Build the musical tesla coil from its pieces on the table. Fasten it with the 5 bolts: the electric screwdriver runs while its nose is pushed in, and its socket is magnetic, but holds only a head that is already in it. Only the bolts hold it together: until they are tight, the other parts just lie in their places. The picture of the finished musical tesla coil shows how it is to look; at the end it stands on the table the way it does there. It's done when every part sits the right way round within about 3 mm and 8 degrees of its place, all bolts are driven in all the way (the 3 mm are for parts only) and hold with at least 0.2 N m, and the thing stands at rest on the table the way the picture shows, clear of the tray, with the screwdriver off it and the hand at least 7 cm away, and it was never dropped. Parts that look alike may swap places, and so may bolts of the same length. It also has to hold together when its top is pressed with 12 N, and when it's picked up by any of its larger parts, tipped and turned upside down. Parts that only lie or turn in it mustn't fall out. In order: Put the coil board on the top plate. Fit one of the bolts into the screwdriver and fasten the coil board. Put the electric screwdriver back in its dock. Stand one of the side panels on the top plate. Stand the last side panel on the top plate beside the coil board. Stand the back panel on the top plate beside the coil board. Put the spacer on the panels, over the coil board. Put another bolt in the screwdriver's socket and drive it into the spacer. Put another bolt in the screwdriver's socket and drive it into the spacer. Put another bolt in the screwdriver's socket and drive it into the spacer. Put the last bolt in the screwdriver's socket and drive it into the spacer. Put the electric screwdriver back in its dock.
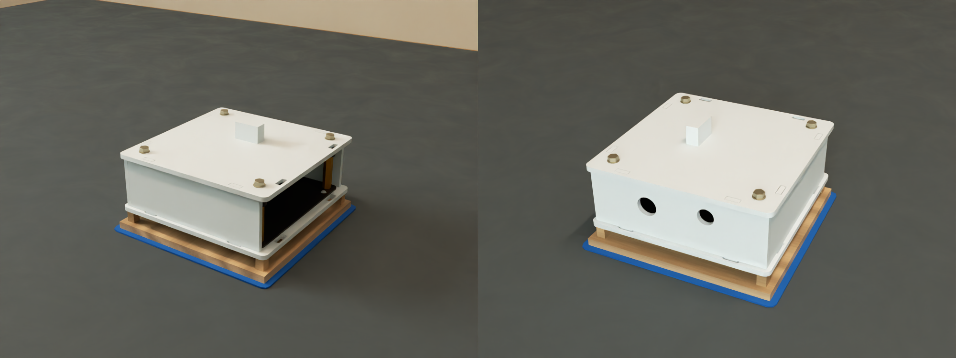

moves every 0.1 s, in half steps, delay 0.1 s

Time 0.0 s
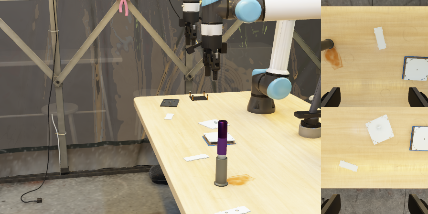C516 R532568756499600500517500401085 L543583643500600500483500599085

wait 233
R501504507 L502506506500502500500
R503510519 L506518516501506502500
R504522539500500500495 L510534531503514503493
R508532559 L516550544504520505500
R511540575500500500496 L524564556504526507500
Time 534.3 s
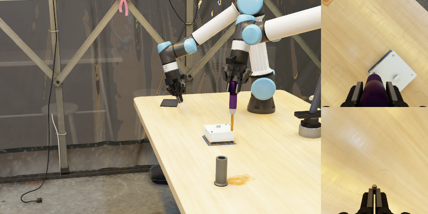C516 R523643793529594480568465435002 L572604688482595476418499558031

R529492402502540475500
R529492402502538475500
R529490402504538473500
R529490402506538474500
R529490402508536472500
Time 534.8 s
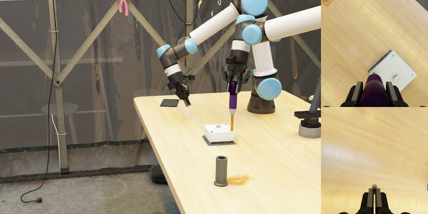C516 R531640766541586471530457415002 L572604688482595476418499558031

R528490403507536471500
R528490403507536471500
R528490403509534471500
R529490404511534470500
R529490404511532470500
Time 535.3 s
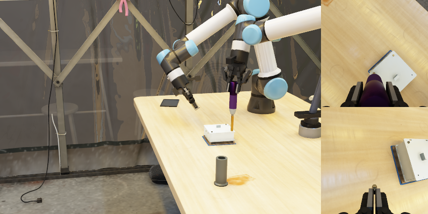C516 R539638739552577464490464407002 L572604688482595476418499558031

R529490402511532470500
R529490402512532468500
R529492404514530467500
R530492403514528467500
R532498405512526468500
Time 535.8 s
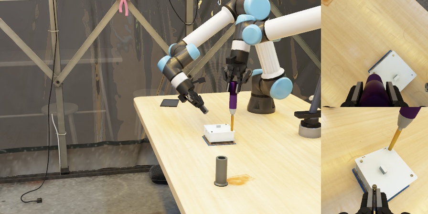C516 R547635713562566457456484412002 L572604688482595476418499558031

R534506413511522472500
R538522433506514482500
R542536451503508492500
R538542465
R529540478
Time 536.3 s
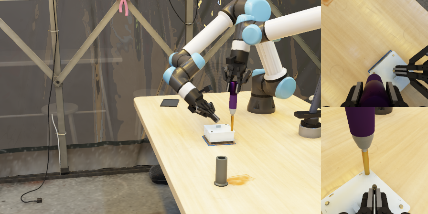C516 R557640694567558454443500418002 L572604688482595476418499558031

R515532490
R505526496
R500518500
R500510500
R500510500
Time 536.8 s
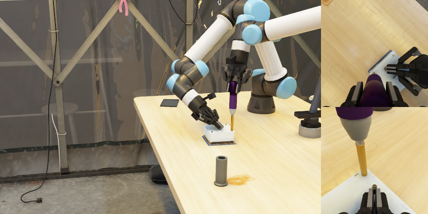C516 R560646692567558453442499418002 L572604688482595476418499558031

hold
hold
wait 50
L502508499
L502502499
L502494499
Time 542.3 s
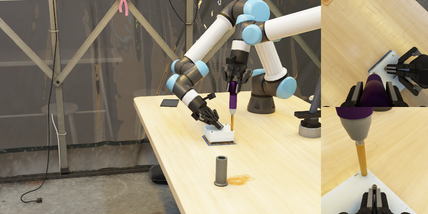C516 R560646692567557453442500418002 L572604688481595476418498558031

L500488500
L500482500
L500468500
R500506500 L498462501
R495494504500500500500 L492458506
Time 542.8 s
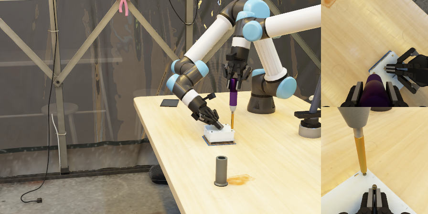C516 R560646692567557453442500418002 L572600688481595476418498558031

R488486513497500497500 L479462515
R466488531492500491500 L455476530
R445498547489500483500 L435492545
R431506561486500478500 L426502552
R427508565485498476500 L426502552
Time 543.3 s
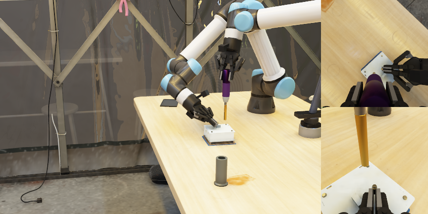C516 R553644699570551450442499419002 L563593694482595476418499558031

R424508568484498475500 L427500550
R422508566484498475500 L425500551
R428506561485498476500 L425502551
R438508553486498480500 L425502551
R459512535491500487500 L428500548
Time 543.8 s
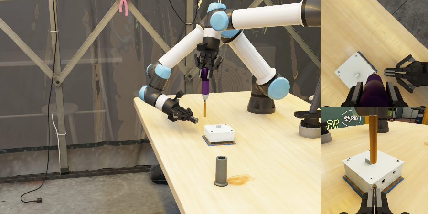C516 R533646716578528444442500418002 L543593708482595476418499558031

R478516521495500491500 L434502543
L457512529
R497502503 L478516514
L491510505
hold
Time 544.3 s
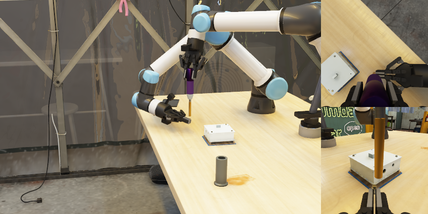C516 R527648722580520443442500418002 L529596718482595476418499558031

hold
hold
hold
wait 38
L505502503
L508508506
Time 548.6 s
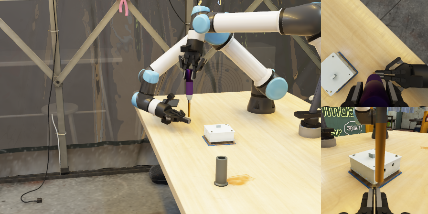C516 R527648722580520443442500418002 L528596718482595476418499558031

L506508508
L503502503
hold
hold
hold
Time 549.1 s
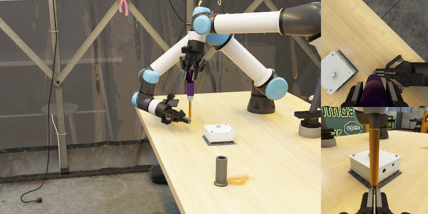C516 R527648722580520443442500418002 L529598719482595476418499558031

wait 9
L500500500
hold
L498500501
hold
hold
hold
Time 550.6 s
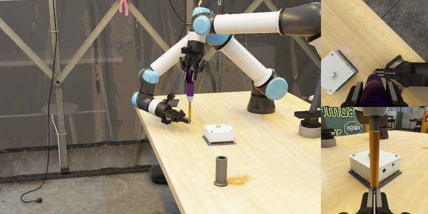C516 R527648722580520443442500418002 L529598719482595476418499558031

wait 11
L500500500
L500502500
L500502500
L500502500
hold
L497500500
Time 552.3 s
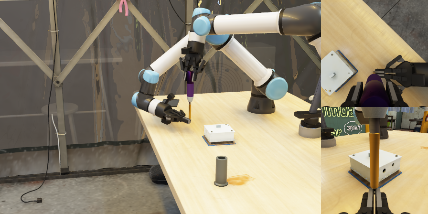C516 R527649722580520443442500418002 L529599719482595476418499558031

L494500500
L497500497
L505500496
L509502498
L507500502
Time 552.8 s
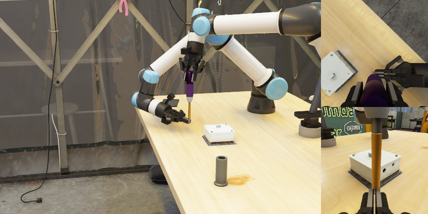C516 R527649722580520443442500418002 L529599718482595477418498558031

L504500505
L500500506
L497502505
L494500502
L494500500
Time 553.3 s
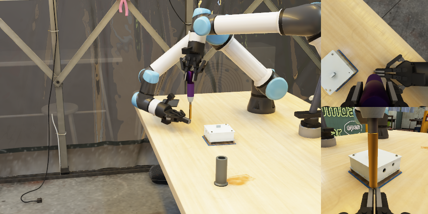C516 R527649722580520443442500418002 L530599719482595476418499558031

L496500495
L500500494
L503500495
L504500499
L504500502
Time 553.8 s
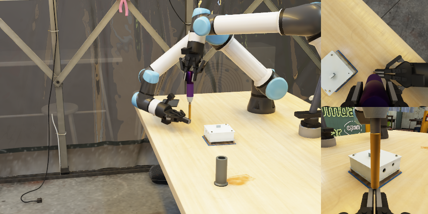C516 R527649722580520443442500418002 L529599719481595477418498558031

L503500503
L500500503
L498500504
L497500503
hold
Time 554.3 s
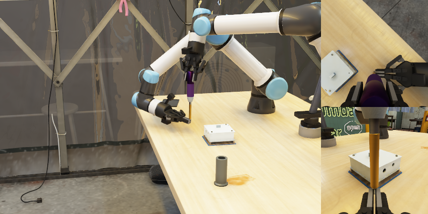C516 R527649722580520443442500418002 L529599719482595476418499558031

L500500497
hold
hold
hold
hold
hold
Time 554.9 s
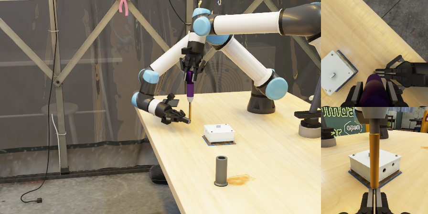C516 R527649722580520443442500418002 L529599719482595476418499558031

hold
R500498500499500498500
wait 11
L500502500
L500508500
L500512500
L500510500
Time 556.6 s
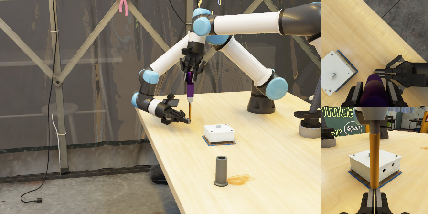C516 R527649722580520443442500418002 L529600719482595476418499558031

hold
hold
hold
L501500502
L500494500
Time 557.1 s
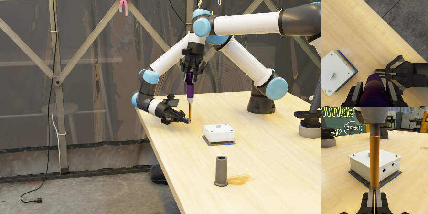C516 R527649722580520443442500418001 L529600719482595476418499558031

L498494501
hold
hold
hold
hold
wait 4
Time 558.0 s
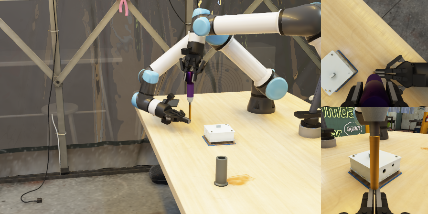C516 R527648722580519443442500418001 L529599719482595476418499558031

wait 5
L500498500501500502500
hold
hold
hold
R500500500500500500514
R500502500500500500507
hold
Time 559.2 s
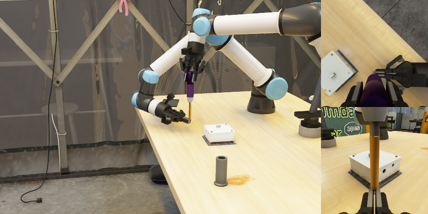C516 R527648722580519443442500418010 L529599719482595476418499558031

hold
hold
R495498504
R485496510
R470492520
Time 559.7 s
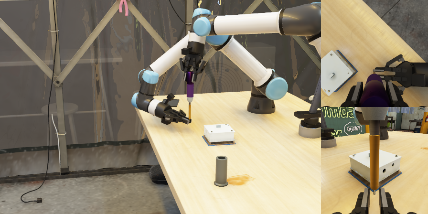C516 R527648722580519443442500418013 L529599719481595477418498558031

R459486529500500500495
R455480533 L503492500
R452478533 L504480499
R461482528 L517476489
R474486519 L535480476
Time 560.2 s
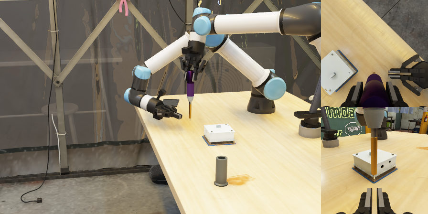C516 R516644730580520443442500419006 L530598719481595476418498558031

R485492510 L551488464
L563492457
L561502458
L548512467
L530520480
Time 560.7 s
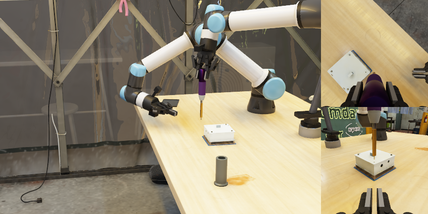C516 R512642732580519443442500418006 L543595709481595477419497558031

R500500500 L513520491
L503516497
hold
hold
hold
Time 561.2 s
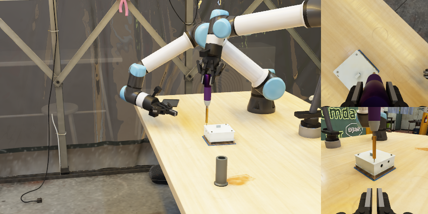C516 R512642732580519443442500418006 L547600706481595476418498558031

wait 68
L500500500
L502502499
hold
hold
hold
hold
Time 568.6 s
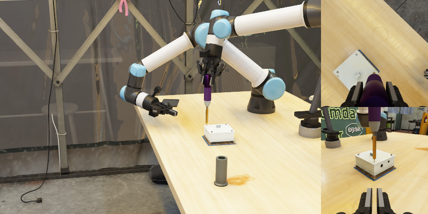C516 R512642732580519443442500418006 L547600706481595476418498558031

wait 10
L500500500
L500502500
L500504500
L500504500
hold
L500500500
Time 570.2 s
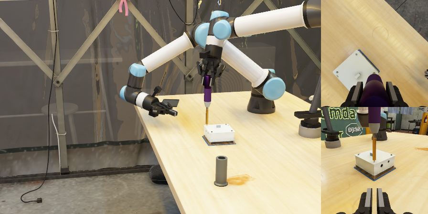C516 R512642732580519443442500418006 L547602706481595477418498558031

L500502500
hold
L500502500
L500502500
hold
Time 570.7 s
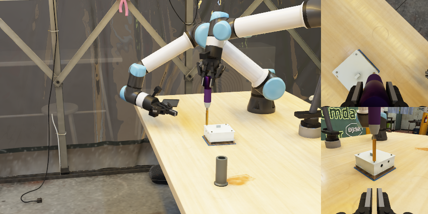C516 R512642732580519443442500418006 L547602706481595477418498558031

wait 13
L500504500
L502506499
L502508499
L500508500
L500508500
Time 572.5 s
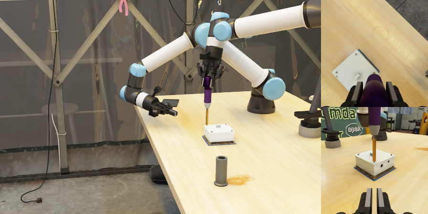C516 R512642732580519443442500418006 L548603706481595477418498558031

hold
L500508500
hold
L500508500
hold
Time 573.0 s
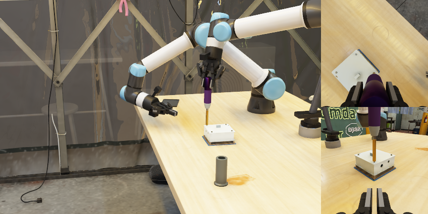C516 R512642732580519443442500418006 L548603706481595477418498558031

hold
hold
hold
hold
L500508500
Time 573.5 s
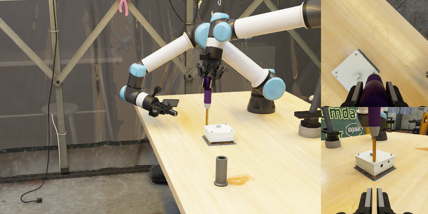C516 R512642732580519443442500418006 L548603706481595477418498558031

L500510500
hold
hold
hold
L500510500
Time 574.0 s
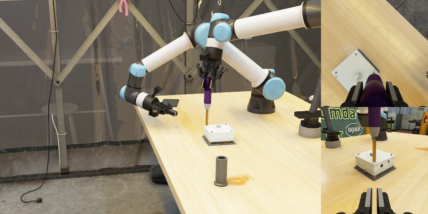C516 R512642732580519443442500418006 L547604706481595477418498558031

hold
hold
hold
hold
hold
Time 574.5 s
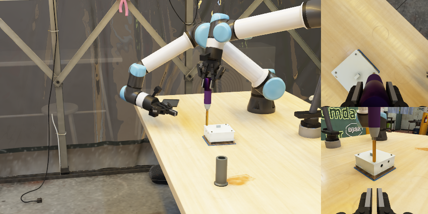C516 R512642732580519443442500418006 L547604706481595476418498558031

L502510499
hold
hold
hold
L500510500
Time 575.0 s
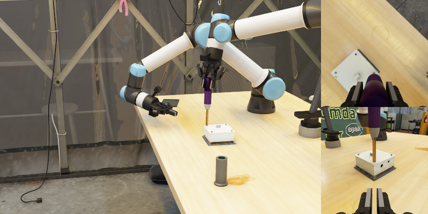C516 R512642732580519443442500418006 L548604706481595477418498558031

R502500499 L500510500
R509498489501498504500
R517496477504496507500
R529490460505494512500
R540488445507492515500
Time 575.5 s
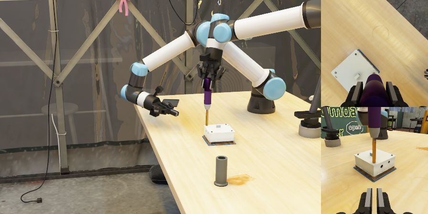C516 R514642730580522445443499418006 L548604706481595477418498558031

R549484432510490518500 L502510499
R554482428510488521500
R557480425511488522500
R557482425511488522500 L500510500
R555482426511488519500
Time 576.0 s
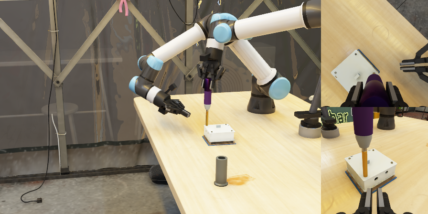C516 R527638712580539455452498412006 L548604706481595477418498558031

R557482428511486519500
R558488432510486518500
R559498437507488515500
R556518452505494509500
R554534467
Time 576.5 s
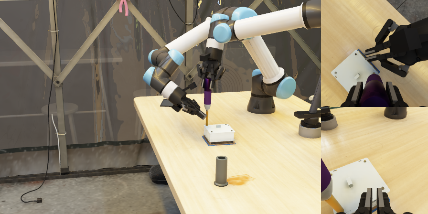C516 R543634692577556470464499407006 L547604706481595476418498558031

R546540479
R534538487
R519532494
R506526498
R502518499
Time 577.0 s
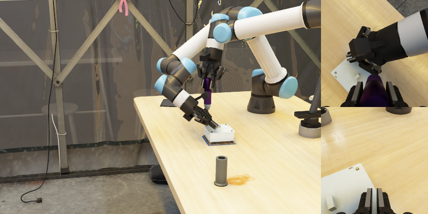C516 R554644687577557471465500406006 L547604706481595477418498558031

R500512500
R500506500
hold
hold
hold
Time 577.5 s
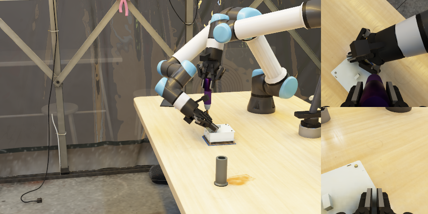C516 R554646686577557471465500406006 L547604706481595476418498558031

R500506500501498502500
hold
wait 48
L502508499
L502502499
L500498500
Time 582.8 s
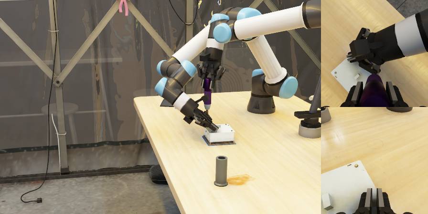C516 R554646686577558472466500406006 L548604706481595477418498558031

L500496500
L500496500
hold
hold
hold
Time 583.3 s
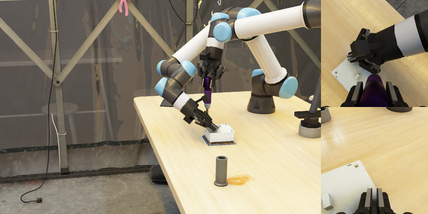C516 R554646686577558472466500406006 L548603706481595477418498558031

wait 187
R500506500501496502500
R500506500501494502500
R500506500500492500500
R500506500498490501500
R500506500500490503500
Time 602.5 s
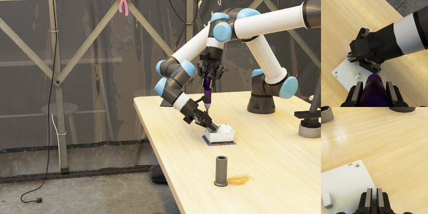C516 R554646686578557475469500405006 L547603706481595477418498558031

R500506500501490502500
L500492500
L502486499
L500480500
L500482500
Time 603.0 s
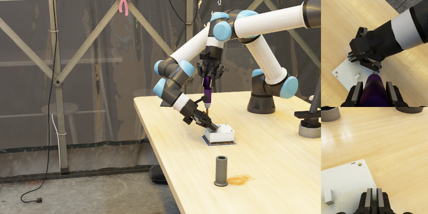C516 R554646686579558480475500403006 L548602706481595476418498558031

L500484500
L500484500
L500484500
L500486500
L500492500
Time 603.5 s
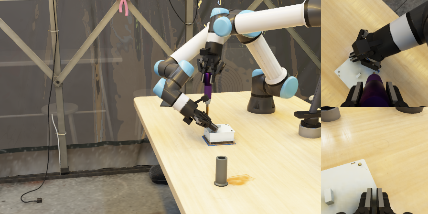C516 R554646686579558480475500403006 L548598706481595476418498558031

hold
hold
hold
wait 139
R500498500
R498484501
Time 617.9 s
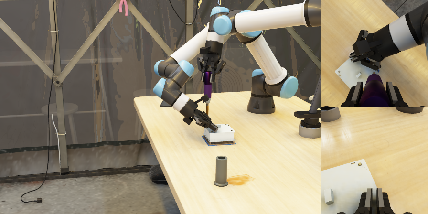C516 R554646686579558480475500403006 L548597706481595476418498558031

R483466504
R461454510
R445450518499502498500
R437450528496504495512
R437462543495510491500 L500488500
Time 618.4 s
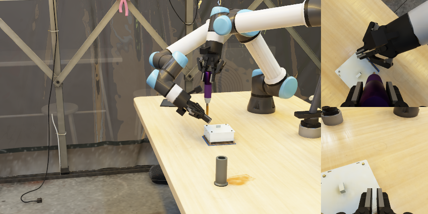C516 R545635689579558478474499403006 L548597706481595476418498558031

R443478556493516485522 L500474500
R450492564490520479500 L500464482
R453500569489522478509 L501462452
R456504572488522476500 L500470426
R460504571488522474512 L500486411
